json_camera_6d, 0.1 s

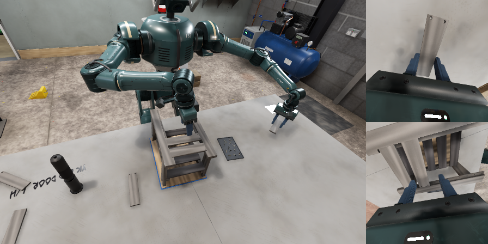R 14 17 680, 6 67 74, -31 -69 65, 58. L 566 10 1044, -13 73 67, -78 -49 38, 37. Base. Camera 735, 10 -72 -69
{"right": {"position": [0.014, 0.017, 0.680], "rotation": [-0.948, 0.269, -0.168, -0.312, -0.693, 0.650], "gripper": 0.058}, "left": {"position": [0.566, 0.010, 1.044], "rotation": [-0.608, 0.479, -0.633, -0.784, -0.489, 0.382], "gripper": 0.037}, "base": [0.000, 0.000, 0.000]}

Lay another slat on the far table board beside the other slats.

{"right": {"position": [0.011, -0.019, 0.681], "rotation": [-0.873, 0.483, 0.061, -0.344, -0.700, 0.626], "gripper": 0.060}, "left": {"position": [0.525, -0.008, 1.014], "rotation": [-0.618, 0.379, -0.689, -0.749, -0.550, 0.369], "gripper": 0.031}, "base": [0.000, 0.000, 0.000]}
